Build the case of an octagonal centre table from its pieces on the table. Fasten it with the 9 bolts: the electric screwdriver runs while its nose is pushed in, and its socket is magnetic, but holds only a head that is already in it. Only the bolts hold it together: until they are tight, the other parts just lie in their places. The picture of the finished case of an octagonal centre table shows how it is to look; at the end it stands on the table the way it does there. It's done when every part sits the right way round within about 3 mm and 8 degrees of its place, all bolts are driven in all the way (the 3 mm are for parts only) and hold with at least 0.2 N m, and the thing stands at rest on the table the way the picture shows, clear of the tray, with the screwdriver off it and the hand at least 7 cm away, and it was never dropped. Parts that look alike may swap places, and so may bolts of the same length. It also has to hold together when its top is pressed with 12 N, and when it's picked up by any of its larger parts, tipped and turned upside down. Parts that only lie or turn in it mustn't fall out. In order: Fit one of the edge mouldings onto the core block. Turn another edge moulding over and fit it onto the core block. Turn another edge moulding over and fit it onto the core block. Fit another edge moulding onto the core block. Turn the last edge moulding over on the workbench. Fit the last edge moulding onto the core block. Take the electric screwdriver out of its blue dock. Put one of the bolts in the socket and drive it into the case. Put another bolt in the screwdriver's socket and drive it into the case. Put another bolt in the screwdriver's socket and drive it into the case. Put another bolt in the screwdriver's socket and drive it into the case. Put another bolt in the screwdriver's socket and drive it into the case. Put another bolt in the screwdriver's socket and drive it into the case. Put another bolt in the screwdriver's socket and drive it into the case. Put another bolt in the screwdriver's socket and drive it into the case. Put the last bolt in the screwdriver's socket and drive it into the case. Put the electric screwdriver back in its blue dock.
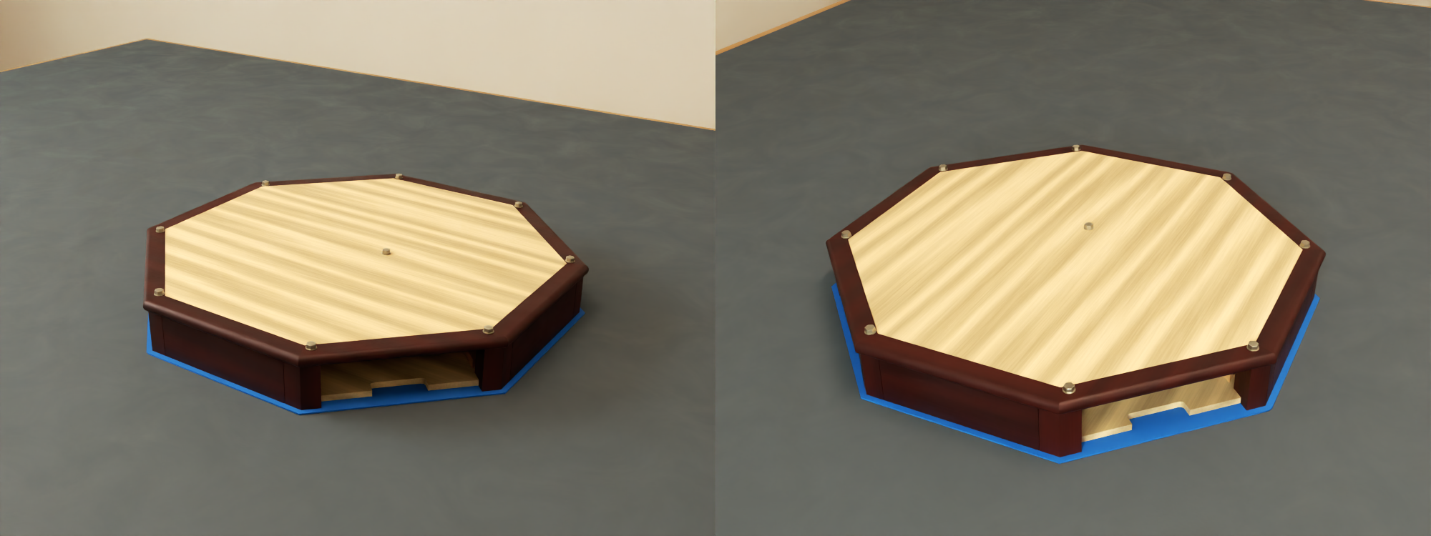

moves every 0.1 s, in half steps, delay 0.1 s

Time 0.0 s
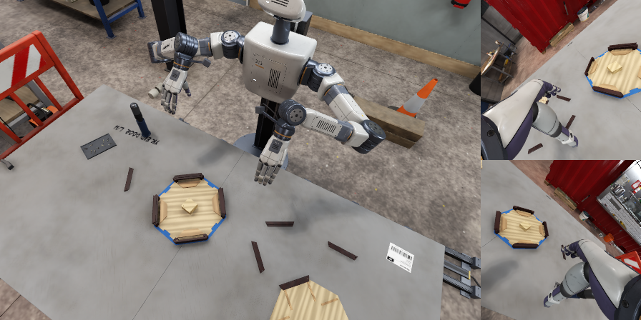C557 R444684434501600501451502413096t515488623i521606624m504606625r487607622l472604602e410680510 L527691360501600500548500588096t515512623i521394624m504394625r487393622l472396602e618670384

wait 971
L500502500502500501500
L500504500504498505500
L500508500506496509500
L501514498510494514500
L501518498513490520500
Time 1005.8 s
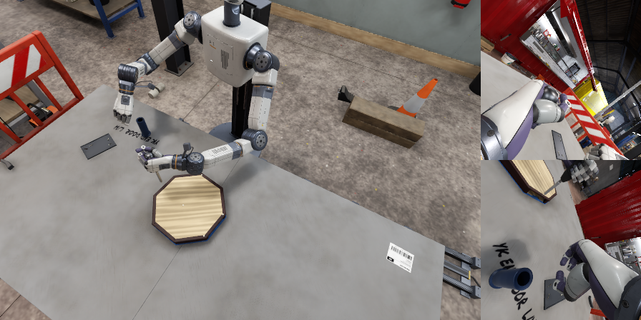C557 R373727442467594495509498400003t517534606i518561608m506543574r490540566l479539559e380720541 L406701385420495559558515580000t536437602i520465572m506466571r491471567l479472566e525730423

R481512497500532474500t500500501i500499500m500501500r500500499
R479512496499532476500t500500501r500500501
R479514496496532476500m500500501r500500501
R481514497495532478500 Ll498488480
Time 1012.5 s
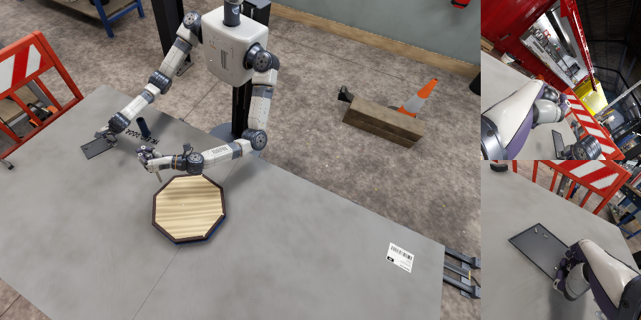C557 R343763436489598482420502559001t517535607i518559608m506543574r490540566l479539559e403721505 L406701386420495559558515580000t536437602i520465572m505466571r491471567l479472566e524730423

hold
hold
Ll499487479
hold
Lr498487489
Ll500487479
Ll499487479
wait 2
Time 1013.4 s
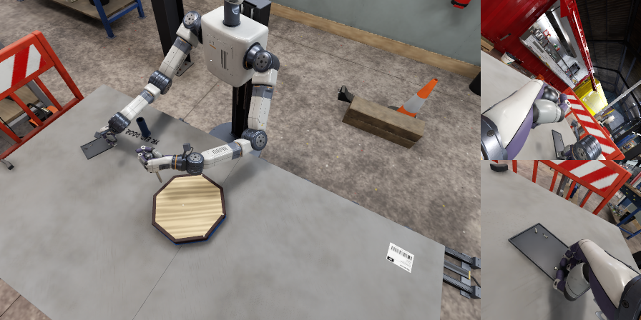C557 R343763436489598482420502559001t517535607i518559608m506543574r490540566l479539559e403721505 L406701386420495559558515580000t536437602i520465572m505466571r491471567l479472566e524730423

hold
hold
hold
hold
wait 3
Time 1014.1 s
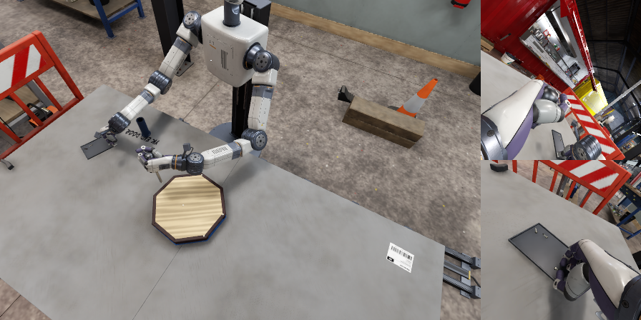C557 R343763436489598482420502559001t517535607i518559608m506543574r490540566l479539559e403721505 L406701386420495559558515580000t536437602i520465572m505466571r491471567l479472566e524730423

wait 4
Lr499488488
hold
hold
hold
Lm501489485
hold
Ll498488480
Lm500489485
hold
hold
Lr498487489
hold
Ll499487479
L500502500
R502500501500492500500 L500516500m499489485
R503502499500486500500 L500530500
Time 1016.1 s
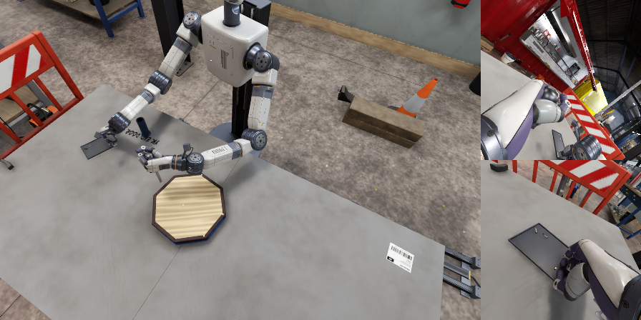C557 R343763436489598482419502559001t517535607i518559608m506543574r490540566l479539559e403721505 L406702386420495560558515580000t536437602i520465572m506466571r491471567l479472566e524730423

R500508500500488500500 L501534498
R500510500500494500500 L501528498
L504518498
L505508496
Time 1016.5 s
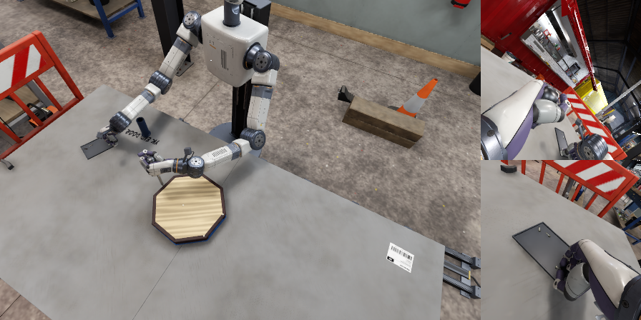C557 R343764436491598481415502553001t518535606i518559608m506543574r490540566l479539559e403723508 L406708385420495560558515580000t536437602i520465572m505466571r491471567l479472566e523732426

Rt500499500 L506500494
L505500496m500489485
L500498500
L496496502
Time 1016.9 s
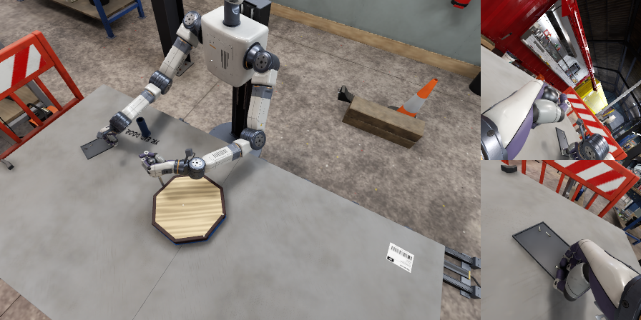C557 R343764436491598481415502553001t518535606i518559608m506543574r490540566l479539559e403723508 L407709384420494559558515580000t536437602i520465571m505466571r491471567l479472566e523733426

Rt500498501 L496478502
L498460499
L495454482
L490464465
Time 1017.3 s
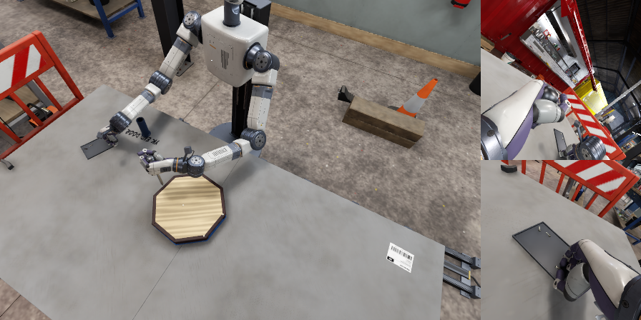C557 R343764436491598481415502553001t518535606i518559608m506543574r490540566l479539559e403723508 L407704384420494560558515580000t536437602i520465572m505466571r491471567l479472566e523731425

L484480449
Rt499498502 L481492442r499488488
L484502449
L486506462499498497500
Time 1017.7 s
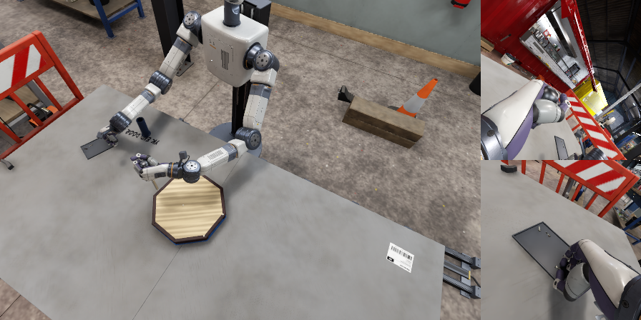C557 R343764436491598481415502553001t518535606i518559608m506543574r490540566l479539559e403723508 L403700374420494560558515580000t536437602i520465571m505466571r491471567l479472566e517725421

L493506481
hold
Rt499498501
hold
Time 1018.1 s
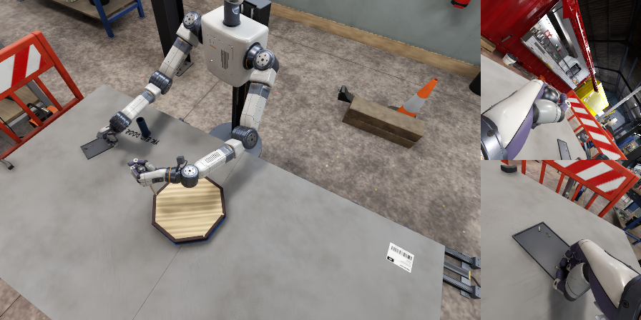C557 R343764436491598481415502553001t518535606i518559608m506543574r490540566l479539559e403723508 L402701371420495559558514580000t536437602i520465571m505466571r491471567l479472566e513722420

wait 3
Ll499487479
Lr498487489
Rt499497501
hold
hold
Lm501489485
hold
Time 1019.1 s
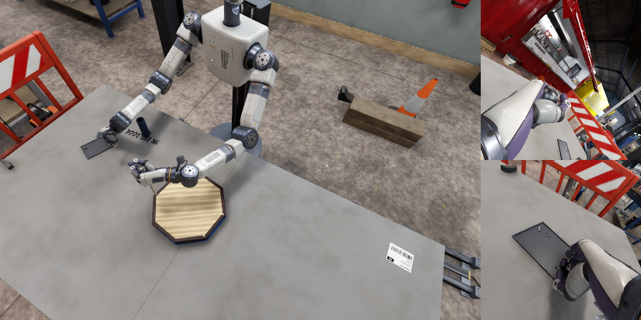C557 R343764436491598481415502553002t518535606i518559608m506543574r490540566l479539559e403723508 L402701371419495559558514580000t536437602i520465571m505466571r491471567l479472566e513722420

hold
Lm500489485
hold
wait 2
Rt499498501
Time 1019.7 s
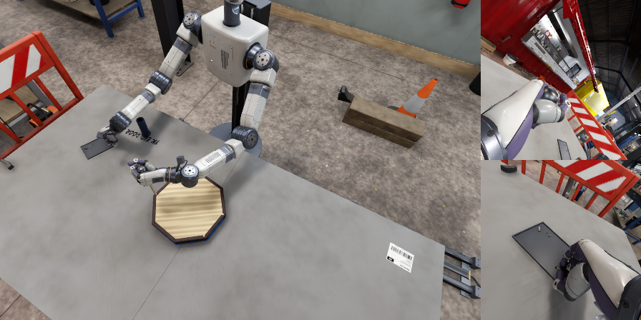C557 R343764436491598481415502553002t518535606i518559608m506543574r490540566l479539559e403723508 L402701371419495559558514580000t536437602i520465571m506466571r491471567l479472566e513722420

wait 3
Lm499489485
Rt499498500
Ll499487480
Rt499499500
hold
Rt500500501i500498499m500500499r500500499
Rt501502500i501496498m500500497r500500497l500501498 Lm500489485r499488488
Rt501503499i501496498l501500497
Rt500499501i500502501m500500501r500500501l500500501
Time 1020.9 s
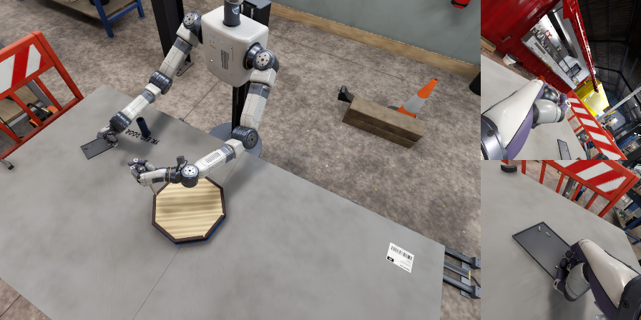C557 R343764436491598481415502553000t518535605i519557607m506543573r490540565l479539559e403723508 L402701371419495559558514580000t536437602i520465571m505466571r491471567l479472566e513722420

Rl500500502
Rt499497502
Rt499497502
Rt499497502i499501500
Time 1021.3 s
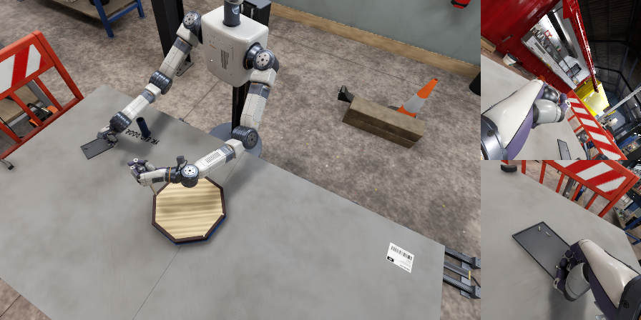C557 R343764436491598481415502553000t518536605i519559608m506543574r490540566l479539559e403723508 L402701371419495559558514580000t536437602i520465571m505466571r491471567l479472566e513722420

Rt499497502
Rt499497502
Rt500503501i501495500 L497502501
Rt500504500 L497504501
Ri501495500 L496506502
R500504500t500502500i500495500
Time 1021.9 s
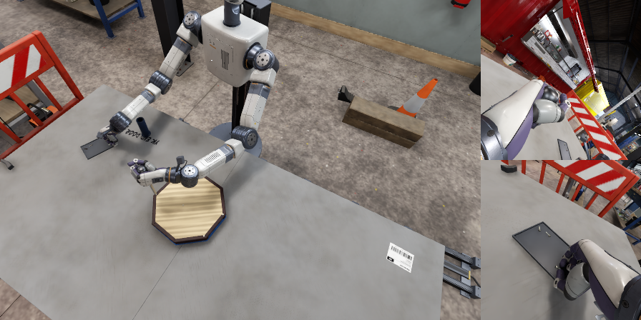C557 R343764436491598481415502553000t518538606i519556608m506543574r490540566l479539559e403723508 L402702371419495559558514580000t536437602i520465571m505466571r491471567l479472566e512722420

Ri500496500 L499504502
R502498501t500503500 L500504500r498487489
Rt500500499i500499499 L500506500
R500498500t500502498i501497498m500500498r500500498l500500498
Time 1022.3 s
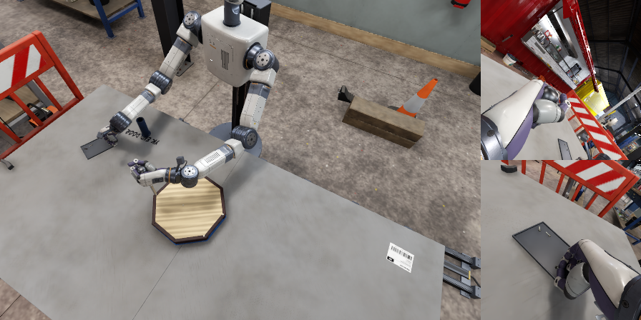C557 R343764436491598481415502553000t518539606i519552608m506543574r490540566l479539559e403723508 L402703371419495559558514580000t536437602i520465571m505466571r491471567l479472566e512723420

Rt500503497i501496497m500500497r500500497l501500497
R498502499i501495497m500500497r500500497
R500502500m500500497r500500497l501501497
R500496500i501496498m500500497r500500497
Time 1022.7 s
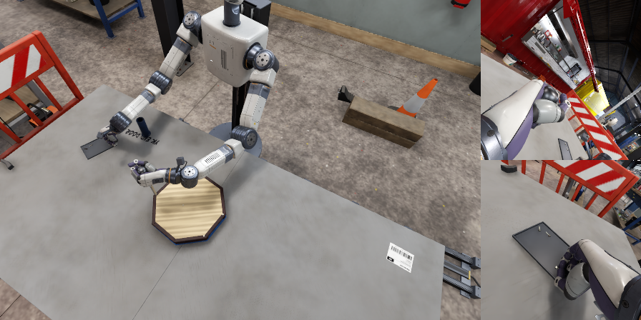C557 R343764436491598481415502553000t518539605i519552608m506543571r490540563l479539557e403723508 L402703371419495559558514580000t536437602i520465571m505466571r491471567l479472566e512723421

R500488500t501504499m500500497r500500497l500500498 Ll498488480
R500482500m500500497r500500497l500500498
R500482500m500500497l500500498
Rm500500497r500501497l500501498
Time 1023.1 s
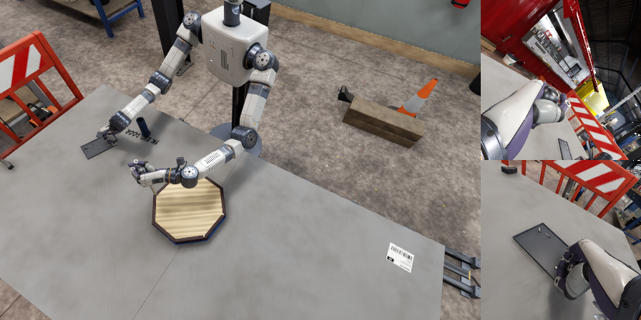C557 R343762436491598481415502553000t518539606i520552608m507543567r490540560l479540554e403722507 L402704371419495559558514580000t536437602i520465571m505466571r491471567l479472566e512723421

Rm500500497l500501498
Rm500501498
Rr500501499l500501499 Ll499487479
Rm500501499 Lm501489485
Rm500501499r500501499
Rr500501499
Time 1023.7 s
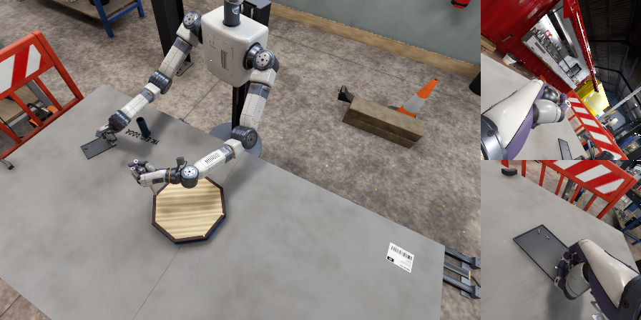C557 R343761436491598481415502553000t518539606i520552608m507545563r490542556l478542551e403722507 L402703371419495559558514580000t536437602i520465571m506466571r491471567l479472566e512723421

Rr499502499 Lm500489485
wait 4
Lr499488488
hold
hold
Lm499489485
L500500500
L500504500l499487479
L502506501
L503506499
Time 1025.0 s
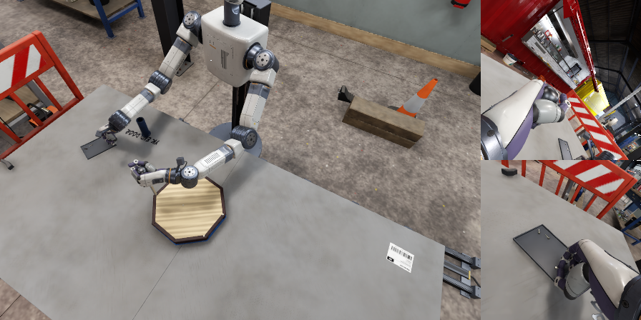C557 R343761436491598481415502553000t518539606i520552608m507545562r489543556l478542551e403722507 L402704371419495559558514580000t536437602i520465571m505466571r491471567l479472566e512723421

L503504499m500489485
L500504500
hold
L499502502
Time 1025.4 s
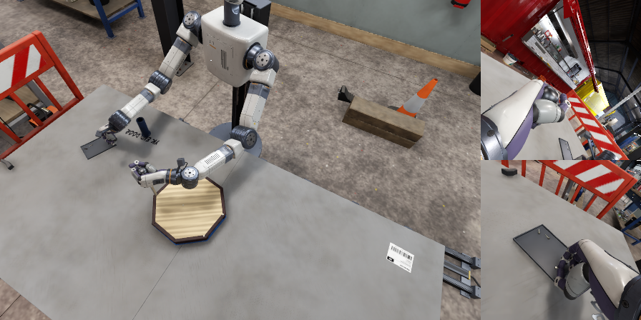C557 R343761436491598481415502553000t518539606i520552608m507545562r489543556l478542551e403722507 L402705371419495559558514580000t536437602i520465571m505466571r491471567l479472566e512723421

Lr498487489
hold
Rt501504498
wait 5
Ri500495497
Rt502503499
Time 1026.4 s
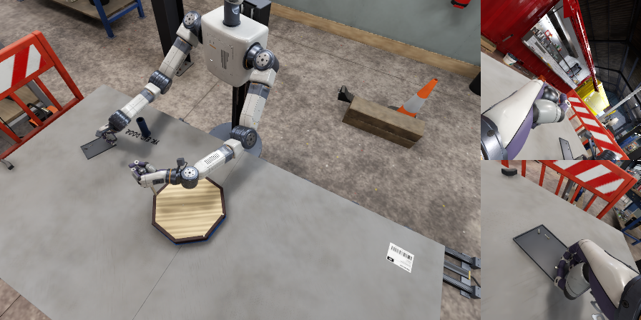C557 R343761436491598481415502553000t518540606i520552608m507545562r489543556l478542551e403722507 L402705371419495559558514580000t536437602i520465571m505466571r491471567l479472566e512723421

hold
Ri501496497
hold
Rt500504498
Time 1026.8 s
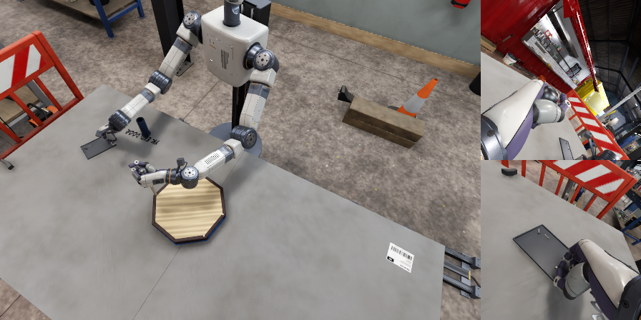C557 R343761436491598481415502553000t519539606i519552608m507545562r489543556l478542551e403722507 L402705371419495559558514580000t536437602i520465571m505466571r491471567l479472566e512723421

hold
hold
hold
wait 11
Rt499504498
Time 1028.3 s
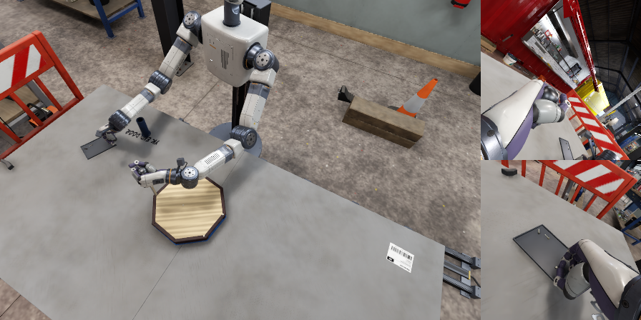C557 R343761436491598481415502553000t519539606i519552608m507545562r489543556l478542551e403722507 L402705371419495559558514580000t536437602i520465571m505466571r491471567l479472566e512723421

hold
hold
hold
Ri501495497 Lr499488488l499488480
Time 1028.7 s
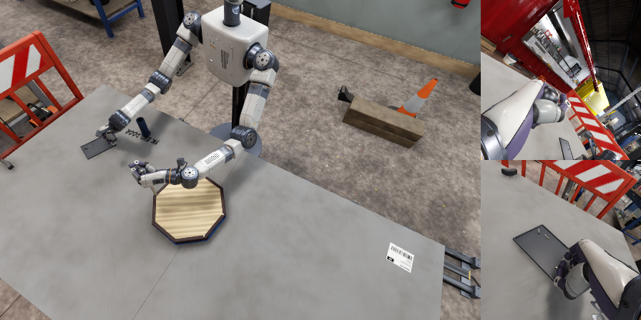C557 R343761436491598481415502553000t518539606i519552608m507545562r489543556l478542551e403722507 L402705371419495559558514580000t536437602i520465571m505466571r491471567l479472566e512723421

R503496499500498500500
R509482497500492500500 L500504500
R518468495500484500500 L500508500
R528456490500472500500e490510522 L500512500m500489485
R539452485500464500500 L499514497
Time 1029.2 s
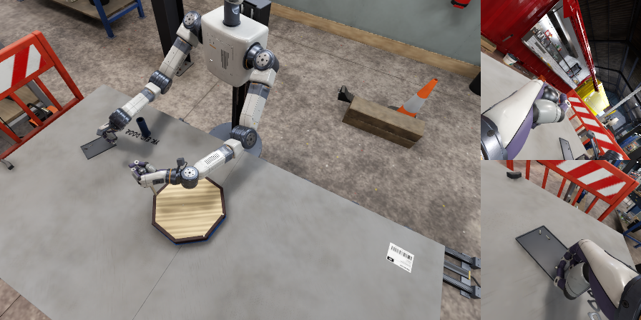C557 R345758435492598481413502549000t518539606i519552608m507545562r489543556l478542551e402723509 L402705371419495559558514580000t536437602i520465571m505466571r491471567l479472566e512723421

R544452481497462501500
R546458480492462502500 L499510497500500500500
R543464482484464502500
R541472484477466502500e488524544
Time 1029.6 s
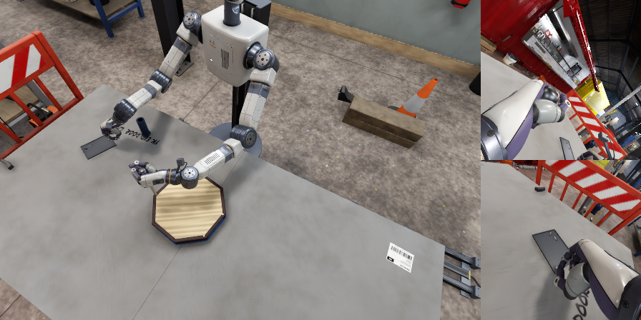C557 R353748432496597477403502526000t518539606i519552608m507545562r489543556l478542551e401726514 L402706371419496559558514580000t536437602i520465571m506466571r492471567l479472566e511723421

R541476484473470501500e480520552 Lr498487489
R540480486473472501500 L501510498
R540484486472472499500
R539484488471472497500 L502510497
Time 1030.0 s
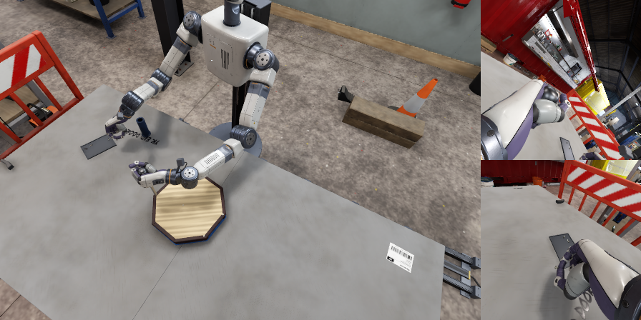C557 R362743429501592461400503504000t518539606i519552608m507545562r489543556l478542551e399731523 L401706371419496559558514580000t536437602i520465571m506466571r491471567l479472566e511723421

R539484488469472496500
R538484489469474496500 L501512496
R538484489470474495500
R537484488471474493500
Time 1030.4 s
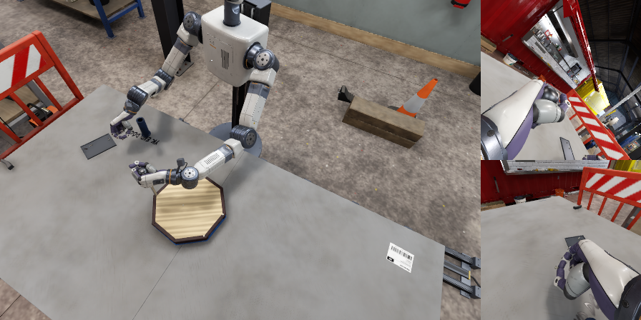C557 R370739426512582444401503484000t518539606i519552608m507545562r489543556l478542551e400736531 L402707371419496559558515580000t536437602i520465571m506466571r491471567l479472566e511723421

R536484485469476492500e503514535 L501510498
R535484483468476491500
R541484481467478488500
R543482482467480488500
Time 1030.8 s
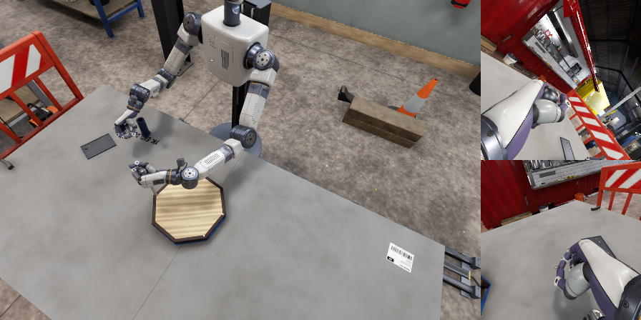C557 R378735423526568431406503467000t518539606i519552608m507545562r489543556l478542551e401739538 L402707371419496559558515580000t536437602i520465571m506466571r491471567l479472566e511724422

R546480480466482487500 L502512497
R546480480465486484500 Lr498488488e503500499
R546482480466490483500
R549484480464492481500 L499512497
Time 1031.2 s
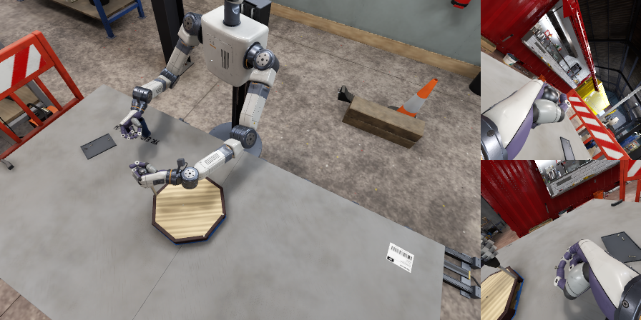C557 R387731419540548422411502455000t518539606i519552608m507545562r489543556l478542551e405743542 L402707372419496559558515580000t536437602i520465571m506466571r491471567l479472566e511724421

R552484479464494481500
R552482479464498481500e542522501
R552482479464500481500e539518499
R553482477464500481500 L502512497
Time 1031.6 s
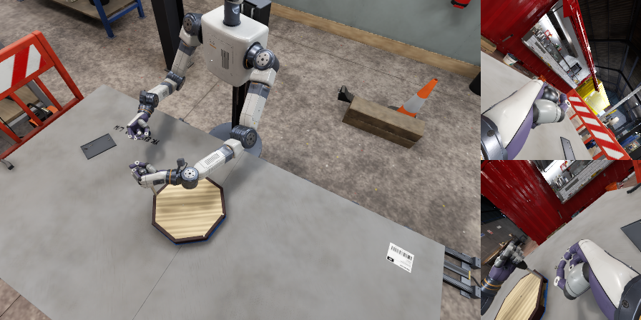C557 R398726415548523415413502451000t518539606i519552608m507545562r489543556l478542551e414747542 L402707372419496559558515580000t536437602i520465571m506466571r491471567l479472566e512723421

R553482477464500481500 Ll498488479
R556482477464500481500
R550484478469500482500 L501512496
R539486480474500485500
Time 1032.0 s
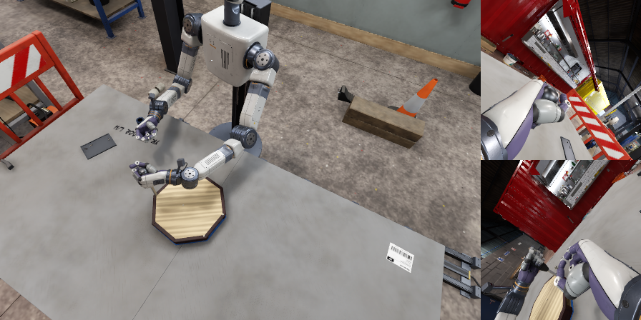C557 R408721411549496413413501451000t518539606i519552608m507545562r489543556l478542551e425751540 L402707372419496559558515580000t536437602i520465571m506466571r491471567l479472566e512723421

R522494488483500489500
hold
R499500497 Lr498487489l499487479
R499500497
